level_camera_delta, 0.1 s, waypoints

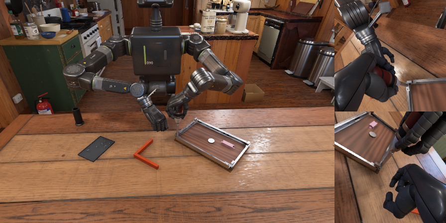R -36 599 764, 6 100 6, 72 0 -69, 4, tips 17 33 106, 18 61 107, 6 43 74, -10 41 66, -21 39 60. L 51 506 747, 6 100 0, 95 -6 -31, 26, tips 15 -25 124, 24 -64 125, 6 -67 125, -10 -44 56, -22 -42 51. Base. Camera 658, 0 54 84, 100 0 0

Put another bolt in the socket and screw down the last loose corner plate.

R500500500500500499499t500499501i500500501m500500499r500500499l500500500 L500504500500500501485t501471489i498509498m500514494r500500500l501500500 B500501500
